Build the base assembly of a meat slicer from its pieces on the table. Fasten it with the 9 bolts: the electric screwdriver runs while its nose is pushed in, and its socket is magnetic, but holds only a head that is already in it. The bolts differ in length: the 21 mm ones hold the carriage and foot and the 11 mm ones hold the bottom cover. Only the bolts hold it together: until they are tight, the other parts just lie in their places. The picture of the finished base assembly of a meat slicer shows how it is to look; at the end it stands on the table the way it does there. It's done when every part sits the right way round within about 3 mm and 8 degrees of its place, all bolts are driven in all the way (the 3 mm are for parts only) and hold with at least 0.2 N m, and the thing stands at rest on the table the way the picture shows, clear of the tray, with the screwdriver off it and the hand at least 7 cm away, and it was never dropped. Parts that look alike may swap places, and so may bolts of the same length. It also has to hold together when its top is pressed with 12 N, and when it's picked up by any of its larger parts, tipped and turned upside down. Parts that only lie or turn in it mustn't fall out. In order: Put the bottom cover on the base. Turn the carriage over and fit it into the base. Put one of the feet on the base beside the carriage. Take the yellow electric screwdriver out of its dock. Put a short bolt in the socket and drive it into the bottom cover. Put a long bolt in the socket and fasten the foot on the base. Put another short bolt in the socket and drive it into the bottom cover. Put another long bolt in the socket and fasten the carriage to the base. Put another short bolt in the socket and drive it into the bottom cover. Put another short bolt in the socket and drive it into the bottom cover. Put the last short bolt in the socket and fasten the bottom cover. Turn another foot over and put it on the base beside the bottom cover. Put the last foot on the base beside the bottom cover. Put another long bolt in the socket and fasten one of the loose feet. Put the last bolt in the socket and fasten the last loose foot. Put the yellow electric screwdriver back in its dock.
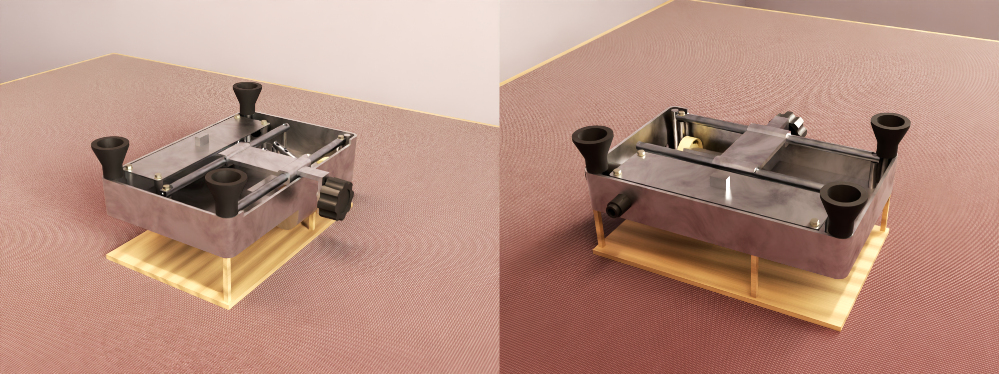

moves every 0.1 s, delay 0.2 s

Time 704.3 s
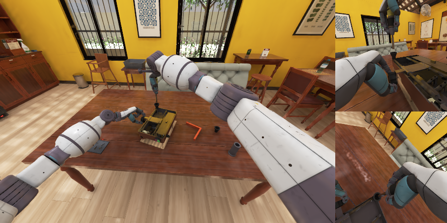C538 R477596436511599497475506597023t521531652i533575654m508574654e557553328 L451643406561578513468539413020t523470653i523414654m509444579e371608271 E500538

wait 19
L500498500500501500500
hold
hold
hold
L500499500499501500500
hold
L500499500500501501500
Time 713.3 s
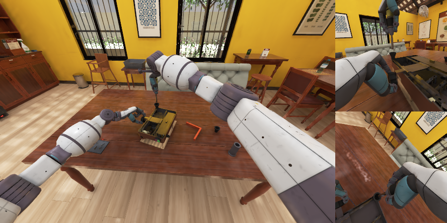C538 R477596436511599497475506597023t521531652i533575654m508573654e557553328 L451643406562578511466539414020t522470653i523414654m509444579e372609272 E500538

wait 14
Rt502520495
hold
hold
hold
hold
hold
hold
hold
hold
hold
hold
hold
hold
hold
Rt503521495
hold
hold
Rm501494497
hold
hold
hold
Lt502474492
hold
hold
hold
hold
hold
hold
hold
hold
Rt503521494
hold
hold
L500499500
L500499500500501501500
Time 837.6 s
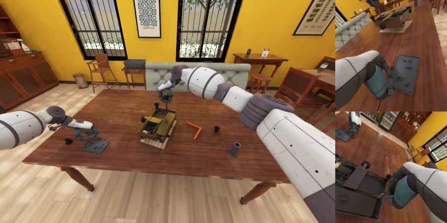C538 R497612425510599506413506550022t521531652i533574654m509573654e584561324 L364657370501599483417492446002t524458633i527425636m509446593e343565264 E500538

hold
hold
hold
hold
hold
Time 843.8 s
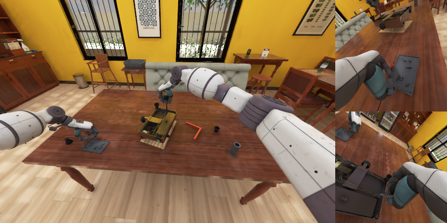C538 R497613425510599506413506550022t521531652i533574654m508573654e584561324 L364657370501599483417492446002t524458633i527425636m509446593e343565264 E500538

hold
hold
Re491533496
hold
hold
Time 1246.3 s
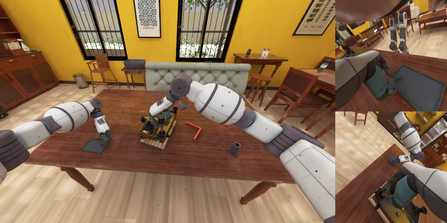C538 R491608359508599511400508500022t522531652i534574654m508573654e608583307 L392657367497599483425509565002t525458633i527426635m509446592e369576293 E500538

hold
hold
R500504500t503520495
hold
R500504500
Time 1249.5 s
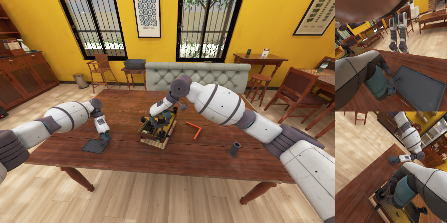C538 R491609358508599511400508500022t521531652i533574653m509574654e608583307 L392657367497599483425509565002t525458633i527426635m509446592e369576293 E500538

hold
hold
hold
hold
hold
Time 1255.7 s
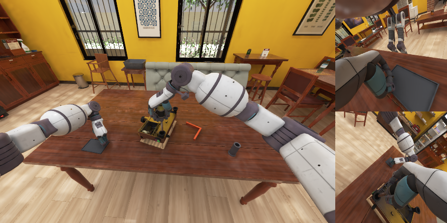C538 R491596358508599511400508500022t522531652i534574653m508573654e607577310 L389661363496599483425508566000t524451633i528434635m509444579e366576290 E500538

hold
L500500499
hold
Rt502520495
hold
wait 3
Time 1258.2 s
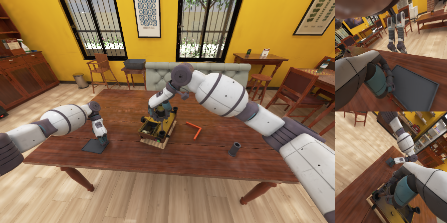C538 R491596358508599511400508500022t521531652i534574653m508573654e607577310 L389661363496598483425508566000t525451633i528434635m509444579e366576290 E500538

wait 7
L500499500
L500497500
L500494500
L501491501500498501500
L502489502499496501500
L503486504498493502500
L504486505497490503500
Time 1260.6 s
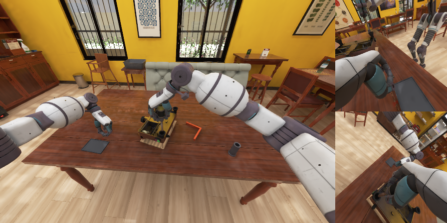C538 R491596358508599511400508500022t521531652i534574653m508573654e607577310 L395646370493594466402500520000t525451633i528434635m509444579e366571292 E500538

L506489508494484502500
R500498500 L506489508494483502500
R497496501500500501500 L506489508494483502500e497495499
R494492502501500503500 L506489507494483501500
R490487505502500505500 L506489508494483500500i500504497
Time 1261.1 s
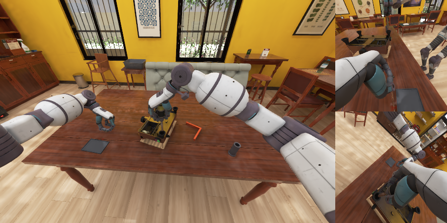C538 R491596358508599511400508500022t521531652i534574653m508573654e607577310 L399640374501589454401496490000t525451633i528434635m509444579e366570293 E500538

R485483507502501508500 L506490507493483500500
R479481510503501511500m501495498 L506490507493483500500
R475482513504501513500 L506491507493484499500
R471485514504501514500 L506490507494484499500e493496494
R469489513505501515500 L505490507494483498500
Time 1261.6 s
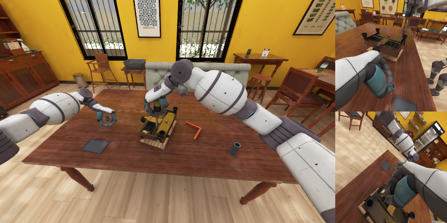C538 R484589362497599514400496501022t521531652i534574653m508573654e605578311 L403634377515582445408492462000t525451633i528434635m509444579e365569292 E500538

R468494512505501516500 L504489506494483498500
R466497512506501516500e485523496 L505490505493483497500
R464498511506501516500 L506489506494483497500
R464498510506501516500 L505490506494483497500
R464499509506502516500 L506490505494483496500
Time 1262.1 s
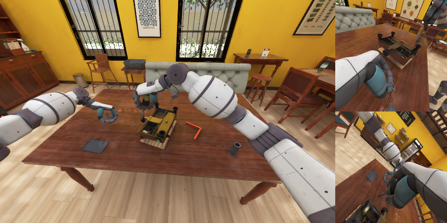C538 R467584369471593521405470502022t522531652i534574653m509574654e597587311 L407628381534575443423488438000t525451633i528434635m509444579e361568288 E500538

R464499509506502515500t503521494 L506490505495483496500
R466501508506501513500 L506490505495483496500
R470503507505501511500 L507489504495484496500e486495484
R475506506504501508500 L508489503496486496500
R481507505503501506500e487511497 L509488501497489496500
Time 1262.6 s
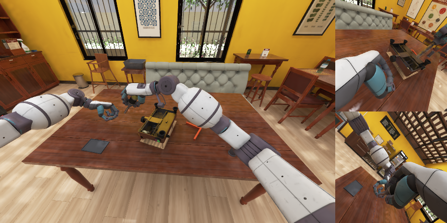C538 R447584375449581530415447500022t522531652i534574653m509574654e585600309 L411623384555566449444484419000t525451633i528434635m509444579e356568281 E500538

R487508503 L509489500498492497500
R491507502 L507491499499495498500
R495505501 L505493498500497499500
R497503501 L504496498
L502498499
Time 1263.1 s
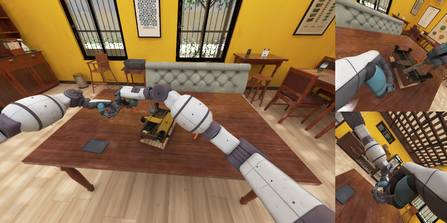C538 R437587377442574534421439499022t522531652i534574653m509574654e578605307 L415617385567560457458482411000t525451633i528434635m509444579e350565275 E500538

hold
hold
hold
Rm499494497
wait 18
Li501505497
hold
hold
hold
hold
Lt500497499
hold
hold
hold
hold
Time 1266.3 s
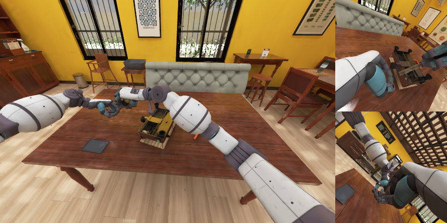C538 R437588377442574534421439499022t522531652i534574653m509574654e577606307 L416616385568560457459483411000t525451633i528434635m509444579e350565275 E500538

hold
hold
hold
hold
hold
hold
hold
Rm500495498
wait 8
R500499500501499499500
R500499499502497499500
R501499499503495498500
R501499499506494498500
R501499500507493498500
R500500499505494498500
R500499500503496498500
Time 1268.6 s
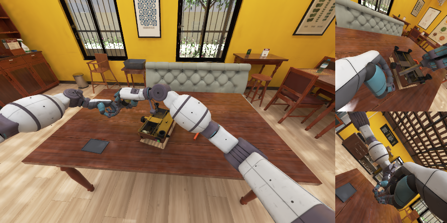C538 R437588377442574534420441491022t522531652i534574653m509574654e577604308 L416616385568560457459483411000t525451633i528434635m509444579e350565275 E500538

hold
hold
hold
hold
hold
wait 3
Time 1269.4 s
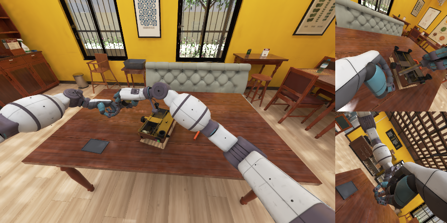C538 R437588377441573535419443483022t522531652i534574653m509574654e577603309 L416616385568560457459483411000t525451633i528434635m509444579e350565275 E500538

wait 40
Lt499498499
R501501499501499501500
R503505499502499504500
R505510499503499507500
R507511499503499508500 Lt500497499
R506512498504499509500
R506512499504499509500
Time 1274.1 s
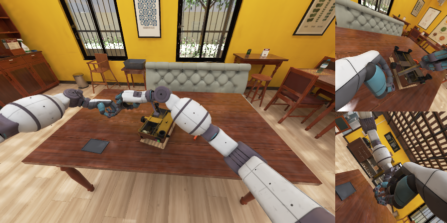C538 R438591377436568536424438480022t522531652i534574653m509574654e577608305 L416616385568560457459483410000t524451633i528434635m509444579e350565275 E500538

R504513498503499508500
R503510500503500507500
R501508499502500504500
R498505500 L500499500
R497502500
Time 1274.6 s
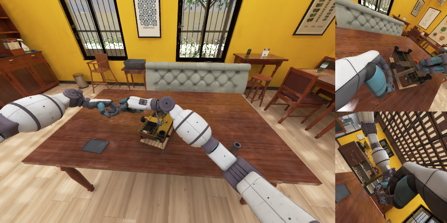C538 R440597377426555539434429475022t522531652i534574653m509573654e575622294 L416616385568560457459483410000t524451633i528434635m509444579e350565275 E500538

R498501501501499500500
R499500501m500494497
R499498501501499499500
R498497501501498497500
R497495502502497495500
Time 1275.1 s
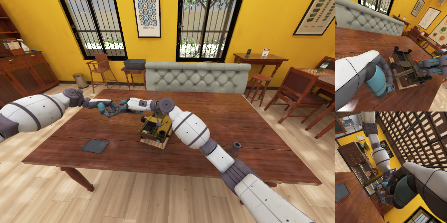C538 R439598377425554539435429473022t522531652i534574653m509573654e574623294 L416616385568560457459482410000t524451633i528434635m509444579e350565275 E500538

R496493502502495492500e501479518
R494492503503493489500
R495492503503493489500 Lt501499500i501503498m500500501
R497495503502495491500 Lm500500502
R499497501498500496500 Lm500501503
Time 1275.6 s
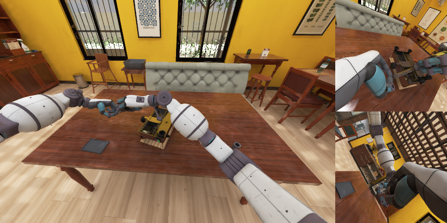C538 R437596378429561535429439464022t522531652i534574653m509573654e573615301 L416616385568560457459483410000t523451633i528434635m509444579e350565275 E500538

R500498501492506500500 Lt500498499i500504497
R500499500493506501500 Lt500497499
R501498499499501500500e504498500 Li501505497m500499499
R501498499503498499500 Lm500499498
R501499499 Lm500499497
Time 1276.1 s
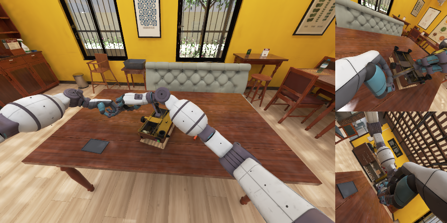C538 R436595379433566533426440470022t522531652i534574653m509573654e573610305 L416616385568560457459483411000t524451633i528434635m509445582e350565275 E500538

hold
hold
hold
hold
hold
hold
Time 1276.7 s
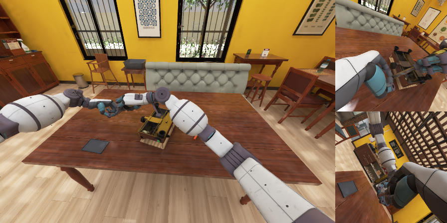C538 R436595379432566534426441467022t522531652i534574653m509573654e573610305 L416616385568560457459483411000t524451633i528434635m509444579e350565275 E500538

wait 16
R500499500 Lt500498499i500503498
R500500500 Lt500499500i500501500
Lt500501500i500499500
R500500500
Lt500502500i500498500
Lt500502500
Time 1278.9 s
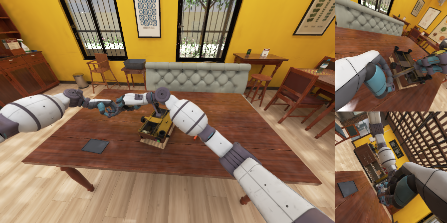C538 R436595379432566534426441467022t522531652i534574653m509573654e573610305 L416616385568560457459482410000t524452633i528433635m509444579e350565275 E500538

Lt500505500i499495500m500500501
R501498499 L499500500t500508500i499492500m500501506
R503496499t502520495 L497500500500500501500t500506500m500502509
R508493499500501499500 L493499501501499502500i499495500m500502509
R514490501499502498500 L489495501502498503500t500498500i500501500m500500507
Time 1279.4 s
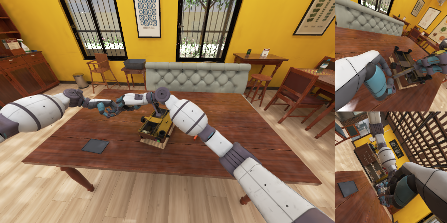C538 R436595379433566534426441467022t522531652i534574653m509573654e573610305 L416616385568560457459482411002t524458633i527426635m509445582e350565275 E500538

R520488506498504496500m500495498 L487488500504496506500m500499505
R525489513497506493500 L487481498505494509500i500502500
R528491519496509491500e523473511 L488477495507492512500
R530493523495510490500 L488475493507492514500
R532493525495511489500 L489474492507492515500m500500501
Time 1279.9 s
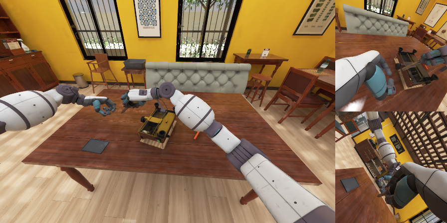C538 R446591383440572536420446475022t522531652i534574653m509574654e580605307 L410611386564569465467484407002t524458633i527426635m509445592e346561271 E500538

R532494526494511488500 L490474492506491515500e486475477
R534494527493512488500 L490475492506491514500
R534494526493512489500 L490473493506492514500
R535495524493512490500 L491476492505492515500
R535494523493511490500 L491474493505492516500
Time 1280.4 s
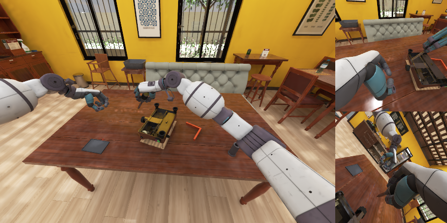C538 R463590397463585537408461497022t522531652i534574653m509574654e589591312 L403599383547586483486489402001t524457633i527426635m509445593e338550259 E500538

R536493522492511490500 L491475493504491516500
R537494522492512490500 L491475493503491515500
R538494522492512490500e509474507 L491475493503492515500
R539495521491512490500 L491476493502492516500e500487500
R540496520491511491500 L492479493501492516500
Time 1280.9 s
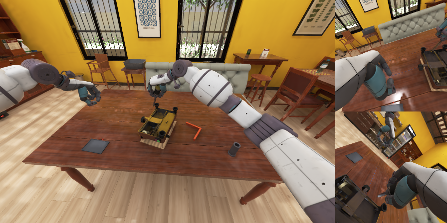C538 R483589408485594530405478521022t522531652i534574653m509574654e593578316 L398587380524597496504495400001t524457633i527426635m509445593e335543252 E500538

R540494520491511492500 L493482495501493514500
R541502518490512492500 L495495495500495511500
R539502518491511493500 L497502498500497507500
R534505515492509494500 L498506499
R526509511494507495500 L499507499
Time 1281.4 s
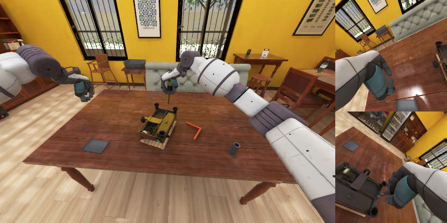C538 R504589418504599514409498542022t522531652i534574653m509574654e595567319 L393579377502600500516500401001t524457633i527426635m509445593e335539253 E500538

R515511506497504496500
R507511503499502498500 L500501499
R502508501
R500505500
L500500500
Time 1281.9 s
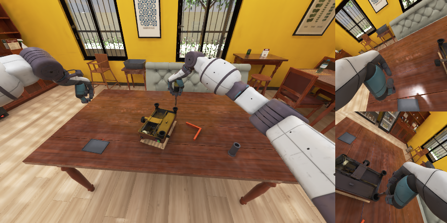C538 R515595422510599505413506550022t522531652i534574653m509574654e594565319 L393581377500600500517500401001t524457633i527426635m509445593e336539253 E500538

hold
hold
hold
hold
Rm499494497
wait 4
